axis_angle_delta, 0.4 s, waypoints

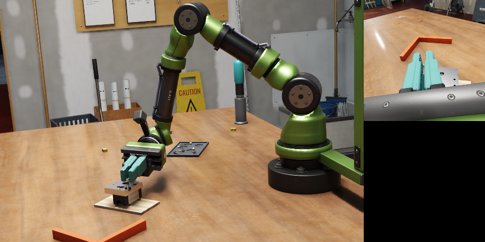R 416 -6 78, 51 85 -14, 86 -51 6, 8. Camera 561 1185 455, -22 -95 -22, -97 24 -7

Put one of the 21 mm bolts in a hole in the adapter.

position: 0.1 0.0 -0.5; gripper: 0.0
